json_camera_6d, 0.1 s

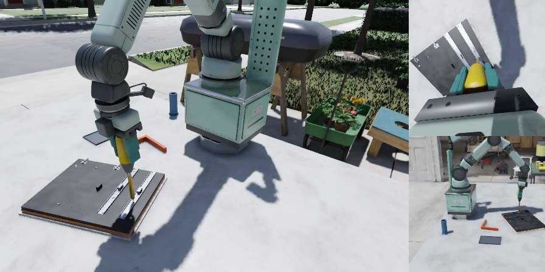R -188 42 627, 4 81 58, 83 30 -47, 38. Camera 527, 3 -88 -48
{"arm": {"position": [-0.188, 0.042, 0.627], "rotation": [0.554, -0.502, 0.664, 0.832, 0.297, -0.469], "gripper": 0.038}}

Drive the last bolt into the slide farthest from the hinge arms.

{"arm": {"position": [-0.188, 0.041, 0.627], "rotation": [0.553, -0.501, 0.665, 0.832, 0.292, -0.472], "gripper": 0.030}}
